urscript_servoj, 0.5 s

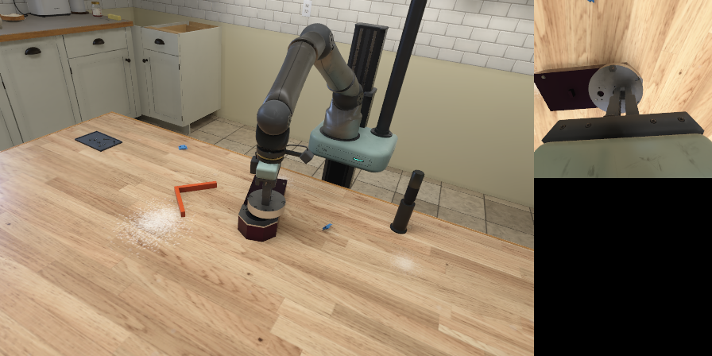R joints 13 49 22 67 -18 67 -98, 688 -6 109, 0 1 -100, 95 31 0, 7. Torso joints 430. Base. Camera 1333 289 617, -77 -36 -53, -46 88 8
servoj([0.2216, 0.8596, 0.3927, 1.1767, -0.3179, 1.1676, -1.7134])
rq_move(238)
set_torso([0.430])
set_base([0.000, 0.000, 0.0000])

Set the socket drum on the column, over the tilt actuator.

servoj([0.2278, 0.8767, 0.3899, 1.1585, -0.3206, 1.1692, -1.7255])
rq_move(254)
